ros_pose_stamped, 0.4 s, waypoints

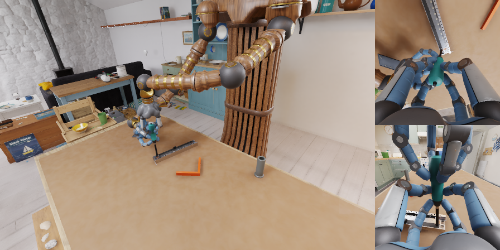R 694 -168 149, 9 100 0, 71 -6 -70, 37, tips 0 -31 174, 27 3 172, 2 25 171, -26 -2 172. L 693 -159 215, -3 -11 -99, -19 98 -10, 29, tips 0 22 177, 24 -4 179, -3 -26 180, -24 2 175. Base. Camera 1161 658 737, -59 -65 -49, -71 70 -7
right_pose: {position: {x: 0.6939, y: -0.1683, z: 0.1492}, orientation: {x: -0.664, y: -0.242, z: -0.302, w: 0.640}}
right_gripper: {position: 0.0370}
right_thumb: {thumb_x: 0.0000, thumb_y: -0.0313, thumb_z: 0.1736}
right_index: {index_x: 0.0270, index_y: 0.0029, index_z: 0.1723}
right_middle: {middle_x: 0.0015, middle_y: 0.0254, middle_z: 0.1714}
right_ring: {ring_x: -0.0260, ring_y: -0.0015, ring_z: 0.1721}
left_pose: {position: {x: 0.6929, y: -0.1590, z: 0.2146}, orientation: {x: 0.097, y: -0.994, z: 0.054, w: 0.022}}
left_gripper: {position: 0.0287}
left_thumb: {thumb_x: 0.0000, thumb_y: 0.0224, thumb_z: 0.1769}
left_index: {index_x: 0.0236, index_y: -0.0043, index_z: 0.1787}
left_middle: {middle_x: -0.0030, middle_y: -0.0259, middle_z: 0.1796}
left_ring: {ring_x: -0.0240, ring_y: 0.0016, ring_z: 0.1753}
base: {forward: 0.0000, left: 0.0000, turn_left: 0.000}

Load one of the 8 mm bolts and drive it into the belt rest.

right_pose: {position: {x: 0.6939, y: -0.1675, z: 0.1414}, orientation: {x: -0.664, y: -0.241, z: -0.301, w: 0.641}}
right_gripper: {position: 0.0217}
right_thumb: {thumb_x: 0.0000, thumb_y: -0.0160, thumb_z: 0.1655}
right_index: {index_x: -0.0007, index_y: 0.0008, index_z: 0.1544}
right_middle: {middle_x: -0.0002, middle_y: 0.0003, middle_z: 0.1549}
right_ring: {ring_x: -0.0010, ring_y: 0.0044, ring_z: 0.1560}
left_pose: {position: {x: 0.6925, y: -0.1596, z: 0.2115}, orientation: {x: 0.096, y: -0.994, z: 0.054, w: 0.023}}
left_gripper: {position: 0.0139}
left_thumb: {thumb_x: 0.0000, thumb_y: -0.0046, thumb_z: 0.1598}
left_index: {index_x: -0.0185, index_y: -0.0016, index_z: 0.1467}
left_middle: {middle_x: -0.0010, middle_y: 0.0172, middle_z: 0.1496}
left_ring: {ring_x: 0.0201, ring_y: 0.0002, ring_z: 0.1393}
